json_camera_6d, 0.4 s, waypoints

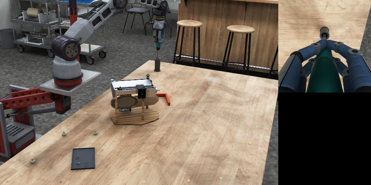R 137 -360 2342, -2 92 40, 41 -36 84, 0, tips 20 -2 145, 18 9 146, -18 7 146, -18 -8 145. Base. Camera 825, 2 -92 -40
{"arm": {"position": [0.137, -0.360, 2.342], "rotation": [-0.913, -0.178, 0.367, 0.407, -0.361, 0.839], "gripper": 0.000, "thumb": [0.020, -0.002, 0.145], "index": [0.018, 0.009, 0.146], "middle": [-0.018, 0.007, 0.146], "ring": [-0.018, -0.008, 0.145]}, "base": [0.000, 0.000, 0.000]}

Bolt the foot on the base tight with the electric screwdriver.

{"arm": {"position": [0.185, -0.418, 2.207], "rotation": [-0.965, -0.117, 0.233, 0.260, -0.381, 0.887], "gripper": 0.000, "thumb": [0.018, 0.019, 0.131], "index": [0.018, -0.025, 0.125], "middle": [-0.018, -0.027, 0.123], "ring": [-0.018, 0.025, 0.124]}, "base": [0.000, 0.000, 0.000]}
